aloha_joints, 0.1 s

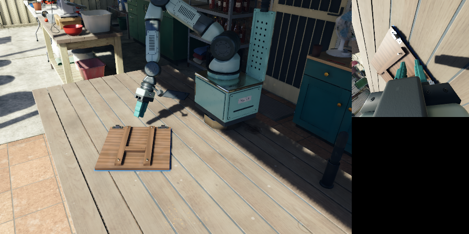R joints 53 54 29 132 0 -18 24, 398 -145 74, 45 15 -88, -77 -43 -47, 24. Camera 830 963 729, -43 -75 -49, -87 50 0
[0.929, 0.939, 0.514, 2.304, 0.008, -0.317, 0.412, 0.26]

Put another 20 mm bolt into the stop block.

[1.228, 1.010, 0.612, 2.298, -0.106, -0.175, 0.429, 0.26]
